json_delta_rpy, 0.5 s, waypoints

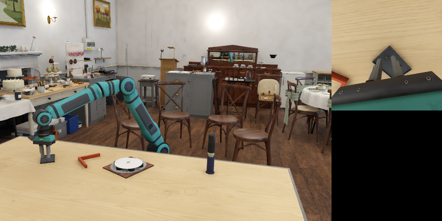R 477 -718 39, 1 1 -100, -34 -94 -1, 26. Base. Camera 2099 -322 671, -96 17 -23, 18 98 2

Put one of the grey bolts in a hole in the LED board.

{"arm": {"position": {"x": -0.8, "y": 3.0, "z": -4.5}, "rotation": {"roll": 0.1, "pitch": 0.1, "yaw": 11.9}, "grip": 0.18}}
